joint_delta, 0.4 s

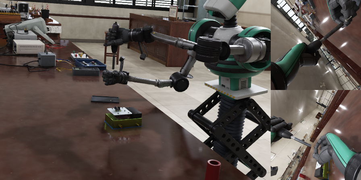R joints 21 12 4 86 109 -51 10, 591 -147 174, 9 97 24, 100 -9 0, 0, tips 18 40 106, 19 53 107, 7 44 67, -10 41 60, -22 40 54. L joints 99 15 -87 88 24 -33 -25, 654 -153 335, 99 -8 -11, 10 98 15, 0, tips 35 -64 103, 20 -39 66, 5 -38 66, -9 -34 62, -22 -32 59. Torso joints 211. Base. Camera 1105 1400 540, -37 -89 -26, -93 36 8

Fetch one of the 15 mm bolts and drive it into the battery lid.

R571525484403539387490500t500503499i501497498m500501498r500501498l500501499 L502500500500505499500500t500499499i500493493m500492494r499492493l499491489 B500500500
